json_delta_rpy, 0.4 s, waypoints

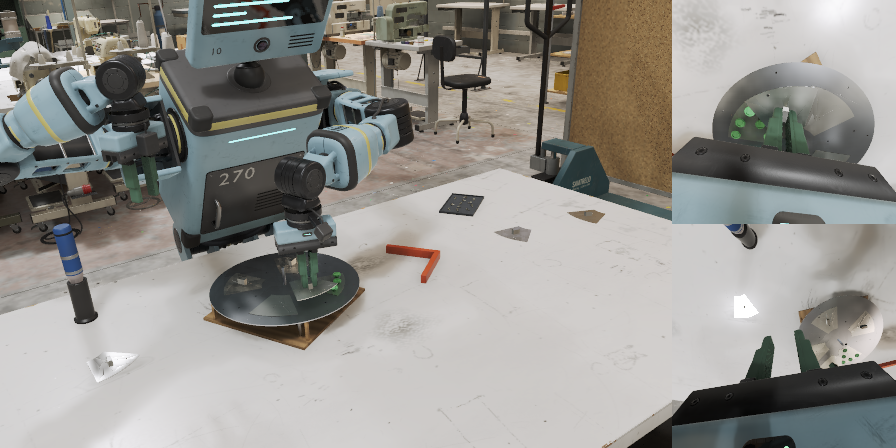R 350 -328 288, 0 1 -100, -46 89 1, 30. L 517 -92 97, 0 0 -100, -31 -95 0, 7. Base. Camera 1423 -567 645, -79 47 -39, 53 84 -6

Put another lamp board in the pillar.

{"left": {"position": {"x": 0.8, "y": 0.8, "z": -8.7}, "rotation": {"roll": 0.0, "pitch": 0.0, "yaw": 0.3}, "grip": 0.00}}
